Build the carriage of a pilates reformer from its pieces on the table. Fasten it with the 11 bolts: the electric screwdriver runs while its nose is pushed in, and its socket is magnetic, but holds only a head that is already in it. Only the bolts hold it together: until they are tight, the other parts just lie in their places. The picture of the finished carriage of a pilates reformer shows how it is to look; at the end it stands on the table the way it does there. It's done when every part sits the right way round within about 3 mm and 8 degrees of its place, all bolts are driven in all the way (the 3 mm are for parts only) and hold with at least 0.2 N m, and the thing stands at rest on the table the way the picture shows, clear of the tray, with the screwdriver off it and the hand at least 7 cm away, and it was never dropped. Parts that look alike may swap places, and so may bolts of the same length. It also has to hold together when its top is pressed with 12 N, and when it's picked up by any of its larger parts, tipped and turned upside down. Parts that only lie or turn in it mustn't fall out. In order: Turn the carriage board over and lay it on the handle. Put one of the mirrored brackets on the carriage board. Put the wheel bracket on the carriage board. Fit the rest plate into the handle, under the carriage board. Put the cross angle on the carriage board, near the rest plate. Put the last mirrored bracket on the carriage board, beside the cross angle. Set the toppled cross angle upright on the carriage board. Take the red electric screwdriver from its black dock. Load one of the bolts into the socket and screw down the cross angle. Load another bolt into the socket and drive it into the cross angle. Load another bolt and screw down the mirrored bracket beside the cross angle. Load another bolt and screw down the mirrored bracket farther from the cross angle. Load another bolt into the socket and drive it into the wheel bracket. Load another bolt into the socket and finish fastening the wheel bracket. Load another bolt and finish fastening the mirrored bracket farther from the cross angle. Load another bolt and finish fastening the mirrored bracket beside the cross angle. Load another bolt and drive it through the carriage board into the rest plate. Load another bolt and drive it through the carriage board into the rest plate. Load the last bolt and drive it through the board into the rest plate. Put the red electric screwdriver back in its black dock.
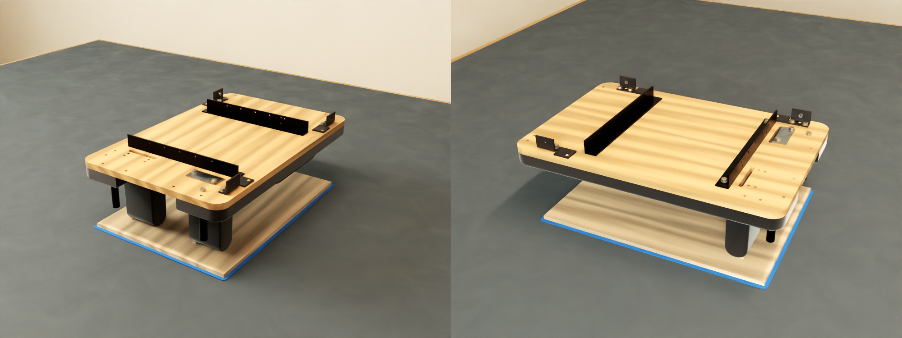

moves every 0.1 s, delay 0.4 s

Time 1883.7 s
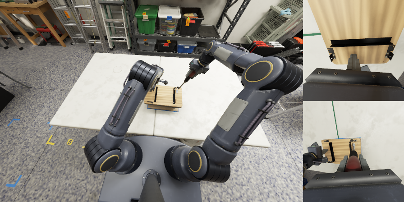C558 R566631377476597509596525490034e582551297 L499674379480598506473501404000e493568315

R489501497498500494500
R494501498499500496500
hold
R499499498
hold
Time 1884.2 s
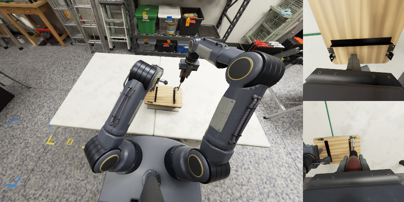C558 R556630375498600503599503490034e569548299 L499674379480598506473501404000e493568315

hold
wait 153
R499500498
R499503497
R499504498
R500505498
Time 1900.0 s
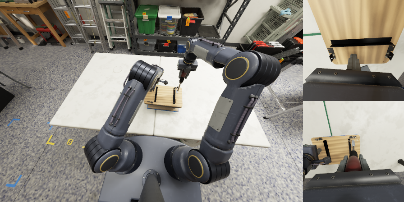C558 R555631375500600502599500490034e567548299 L499674379480598506473501404000e493568315

R500505498
R499504498
R499503499
R499503499
hold
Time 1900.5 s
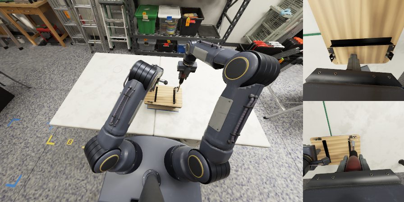C558 R555633375500600502599500490034e567548300 L499674379480598506473501404000e493568315

hold
hold
hold
hold
R499500499
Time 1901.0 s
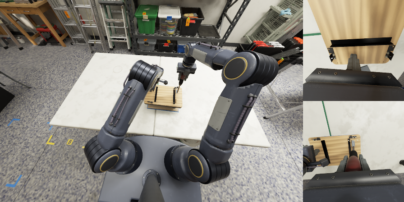C558 R555635375500600502599500490034e567549300 L499674378480598506473501404000e493568315

R499501500
R499502499
R499502499
R499501499
hold
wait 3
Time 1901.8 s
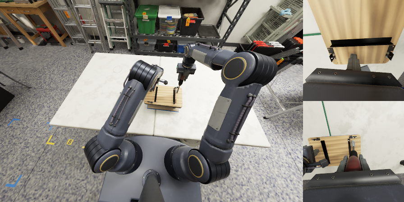C558 R555637375500600502599500490034e567549301 L499674378480598506473501404000e493568315

R500501499
R500502499
R499503499
hold
R499502499
hold
R501503498
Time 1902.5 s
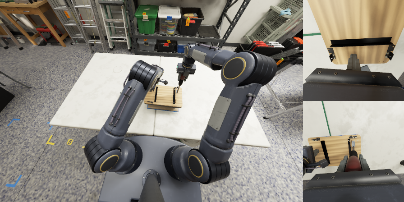C558 R555637375500600502599500490034e567549301 L499674379480598506473501404000e493568315

hold
R500503497
hold
R501503498
R500503499
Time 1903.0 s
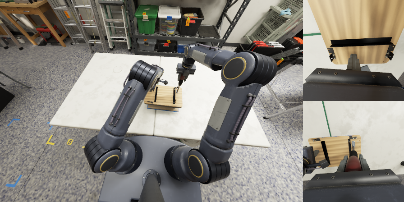C558 R555637375500600503599500489034e567549301 L499674379480598506473501404000e493568315

R501504498
hold
R500502498
hold
hold
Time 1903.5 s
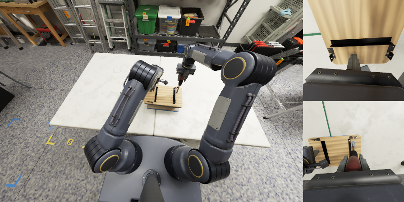C558 R555638375499600503599501490034e567550301 L499674379480598506473501404000e493568315

hold
hold
Re494501503
R500501498
R500498499
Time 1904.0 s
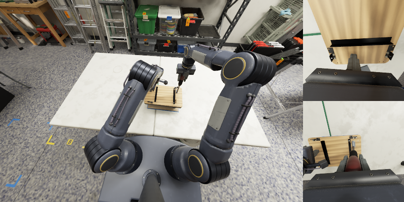C558 R555638375500600503599501490034e567550301 L499674379480598506473501404000e493568315

R506497500499501504500
R516499501499500511500
R524500501498500518500
R529503500498500522500
R529505500499500523500
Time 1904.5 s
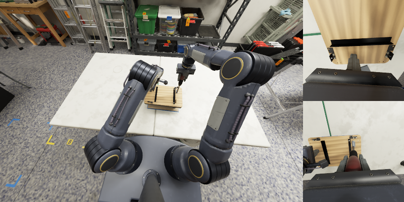C558 R555637375500600503599500490034e566549301 L499674379480598506473501404000e493568315

R527507500499500522500
R522506501499500517500
R512503500499501509500
R503495499
R498486499500500498500
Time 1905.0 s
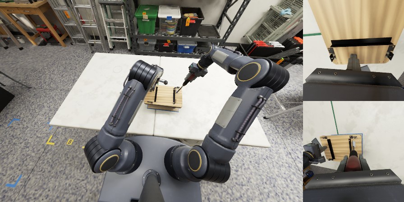C558 R567642380462593500592537490034e581559306 L497676382480598506473501404000e491570319

R496481499501500496500
R493484499501500494500
R491486499501500492500
R488487501501500489500
R487486504501500485500
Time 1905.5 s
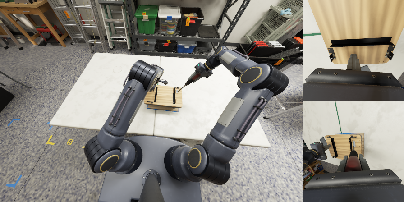C558 R571640381453588499588547489034e588564307 L497676382480598506473501404000e491570319

R484488507501499482500
R485491509501500480500
R487495509501500481500
R491497507501500485500
R494499505501500490500
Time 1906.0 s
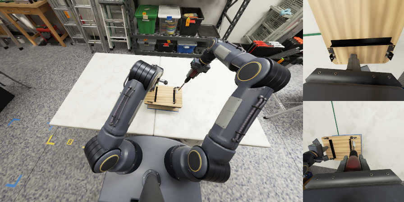C558 R566634382472596500595528490034e580557305 L497676383480598506473500404000e491571319

R497499502501500495500
hold
hold
hold
hold
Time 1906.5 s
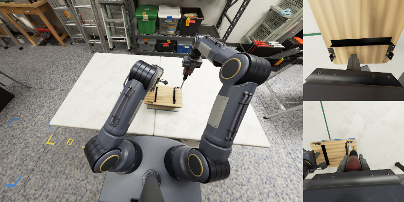C558 R563630382499600502599501490034e568553304 L499674378480598506473500404000e493568315

R499499499500500499500
hold
hold
hold
hold
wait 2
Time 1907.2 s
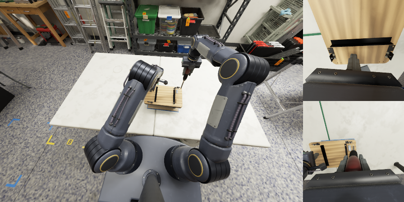C558 R563631382500600502599500490034e567553304 L499674378480598506473501404000e493568315

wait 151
R499499499
R499500500501500500500
R499500501
R500499501501500500500
hold
hold
R499498499
hold
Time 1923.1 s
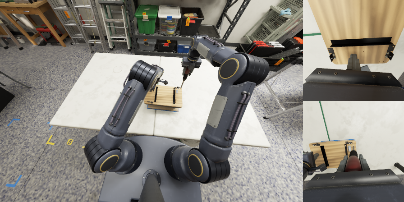C558 R563631383500600503599500490034e567553305 L499674378480598506473501404000e493568315

hold
R499498499
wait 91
R499499498
R499501495
R499503494
R500504496
R500505498
R500505499
R499505499
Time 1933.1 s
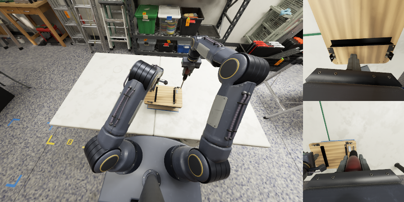C558 R563632382500600503599500490034e568553304 L499674378480598506473500404000e493568315

R498504499
R498503498
R499500498
hold
hold
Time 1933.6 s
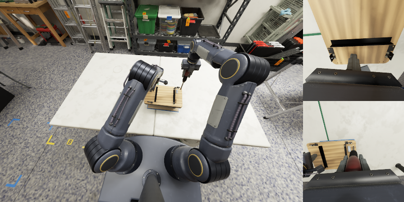C558 R563635382500600503599500490034e568553304 L499674378480598506473501404000e493568315

hold
R499499499
R499501500
R499503500
R499502499
R499502498
hold
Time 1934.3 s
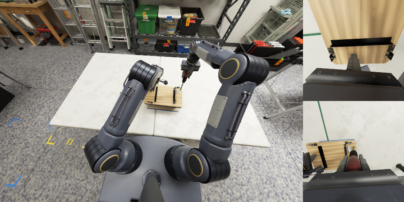C558 R563636381500600503599500490034e568553305 L499674378480598506473501404000e493568315

hold
hold
hold
R499502499
R499503499
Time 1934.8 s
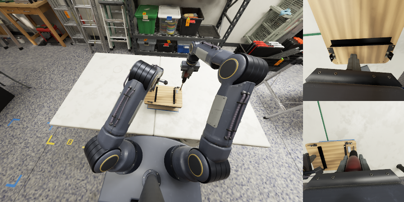C558 R563637382500600503599500490034e568554305 L499674379480598506473501404000e493568315

R499504499
hold
hold
R499504499
hold
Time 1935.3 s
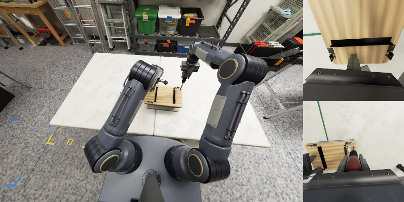C558 R563638382500600503599500490034e568554306 L499674379480598506473501404000e493568315

R500503498
hold
R501504498
hold
R501504499
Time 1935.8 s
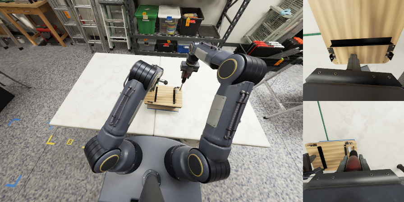C558 R563638382500600503600501490034e568554306 L499674379480598506473501404000e493568315

hold
hold
R500504499
hold
hold
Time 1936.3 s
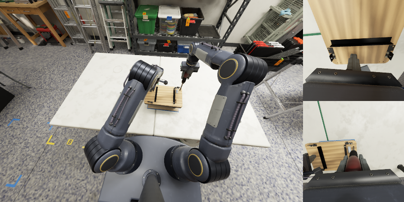C558 R563639382499600503599501490034e568554306 L499674379480598506473501404000e493568315

hold
hold
hold
hold
hold
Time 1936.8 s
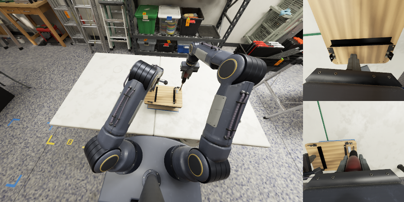C558 R563639382499600503599501490034e568554306 L499674379480598506473501404000e493568315

R500502499
R500499499
R506498497502500504500
R515499494504500511500
R524501492505500518500
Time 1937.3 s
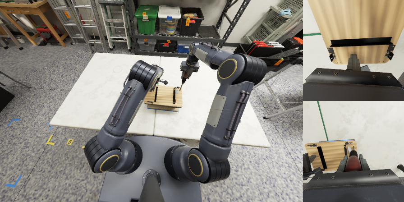C558 R563639382500600503599501490034e568554306 L499674379480598506473501404000e493568315

R530503490506500523500
R530505490506500522500
R527507490506500521500
R519504493505500514500
R511502495503500508500
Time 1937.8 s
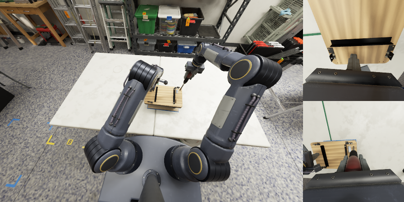C558 R567638381488599506599513490034e578553302 L499674379480598506473501404000e493568315

R502494498
R497486499499500498500
R493482501499500495500
R492485501499500494500
R490487502498500493500
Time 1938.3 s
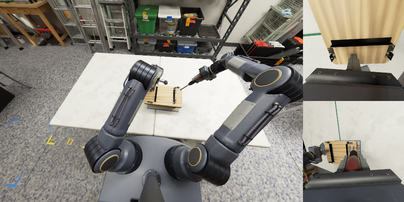C558 R579644381453587516587548494034e594561300 L497676383480598506473501404000e491570319

R487488503497500491500
R483488504497500488500
R482490505497500486500
R481492506496500485500
R480493508496500485500
